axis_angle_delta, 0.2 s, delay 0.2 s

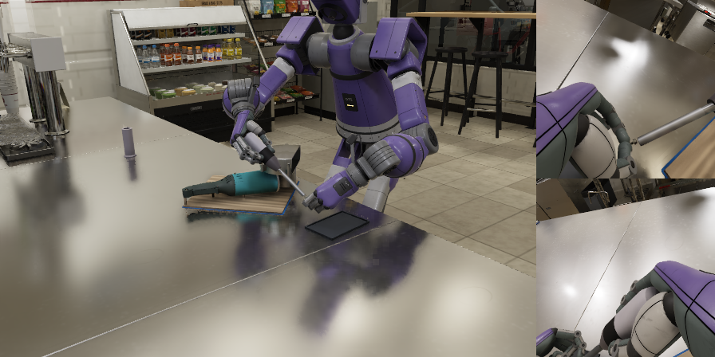R 622 82 182, -10 78 -62, 95 -10 -28, 29, tips 15 22 124, 23 66 125, 6 67 126, -10 43 55. L 599 206 68, -11 -80 -60, -98 -2 20, 0, tips 18 -39 106, 19 -51 108, 7 -45 63, -10 -43 56. Base. Camera 1578 892 572, -72 -60 -34, -63 77 -2

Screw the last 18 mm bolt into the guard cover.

right position: 0.1 0.0 0.4; gripper: 1.4; thumb: 0.4 3.1 -1.0; index: -0.2 -1.4 -0.4; middle: 0.0 -1.6 -0.7; ring: 0.0 0.0 0.0
left position: 0.0 0.0 0.0; gripper: 0.1; thumb: 0.0 -1.0 -0.4; index: 0.3 1.4 -1.2; middle: 0.0 0.0 0.0; ring: 0.0 0.1 0.0
